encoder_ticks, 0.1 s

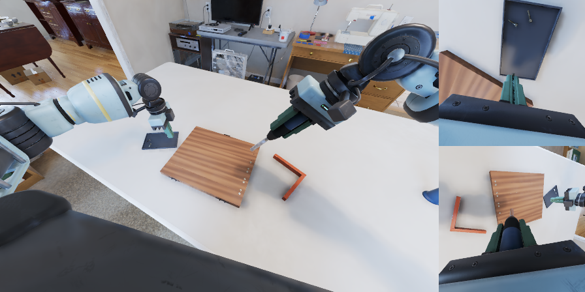R joints 127 38 -84 101 -70 72 -117, 512 -68 991, 0 50 -87, 0 87 50, 32. L joints 107 51 -81 84 87 -84 -44, 576 325 813, 0 -12 -99, 97 24 -3, 2. Torso joints 357. Base. Head 14 50. Camera 206 19 1253, 62 16 -77, 24 -97 0
3492,2476,1093,3197,1252,2866,720,32,3266,2624,1125,3002,3041,1094,1550,2,357,0,0,2048,2209,2618

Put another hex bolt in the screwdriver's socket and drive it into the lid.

3494,2476,1095,3198,1253,2867,720,0,3249,2618,1154,3042,3085,1116,1834,0,356,0,0,2048,2210,2618
